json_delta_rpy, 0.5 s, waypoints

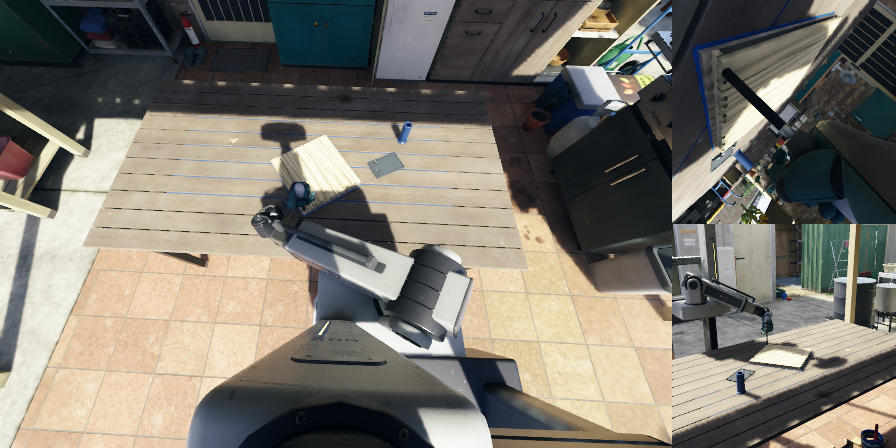R 423 257 137, 26 -96 -8, 95 27 -18, 0, tips 35 65 102, 18 32 74, 5 29 74, -8 26 68, -20 27 69. Base. Camera 8 174 884, 36 1 -93, 3 -100 0

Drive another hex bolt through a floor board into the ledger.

{"arm": {"position": {"x": 0.2, "y": 0.0, "z": -0.1}, "rotation": {"roll": -0.1, "pitch": 0.0, "yaw": 0.0}, "thumb": {"thumb_x": -1.1, "thumb_y": 2.1, "thumb_z": -1.0}, "index": {"index_x": 1.3, "index_y": 0.0, "index_z": -0.4}, "middle": {"middle_x": 0.0, "middle_y": 0.0, "middle_z": -0.1}, "ring": {"ring_x": -0.1, "ring_y": 1.9, "ring_z": -12.1}, "little": {"little_x": 1.0, "little_y": 0.0, "little_z": -21.0}}, "base": {"forward": 0.1, "left": 0.1, "turn_left": 0.0}}
